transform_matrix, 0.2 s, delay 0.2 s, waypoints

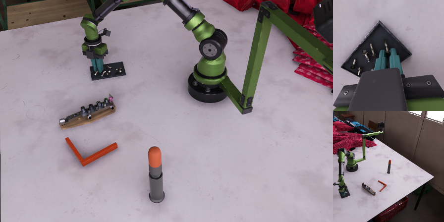R 395 -284 17, 0 0 -100, 76 -65 0, 11. Camera 510 875 858, -25 -67 -70, -93 35 -1
matrix: 0.654 0.756 0.001 0.395 0.756 -0.654 0.003 -0.284 0.003 -0.001 -1.000 0.017; gripper: 0.011

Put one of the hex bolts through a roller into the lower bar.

matrix: 0.665 0.747 0.002 0.395 0.747 -0.665 0.002 -0.284 0.003 0.000 -1.000 0.022; gripper: 0.008
